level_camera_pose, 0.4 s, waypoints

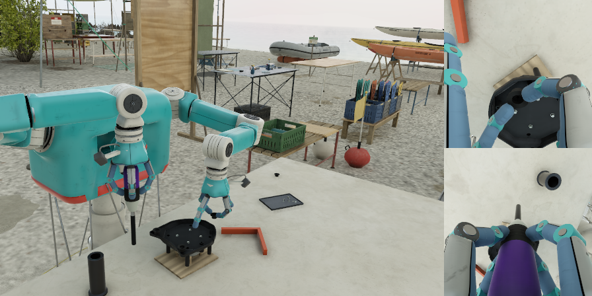R -193 388 811, 2 100 -1, -26 1 97, 28, tips 0 -22 120, 20 0 119, 0 19 119, -21 0 120. L 2 551 1009, -1 100 1, 79 1 -61, 18, tips 0 15 111, 85 0 118, 0 -16 111, -83 0 118. Base. Camera 675, 1 32 95, 100 -5 0
R452597453502600499474501597028t500500500i500500500m500500500r500500500 L500638502499600501579501439018t500500500i500500500m500500500r500500500 B500500500

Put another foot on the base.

R452597453502600499474501597013t499525484i466499475m496469478r536499473 L499640498499600500579501439003t500498499i504500497m500503498
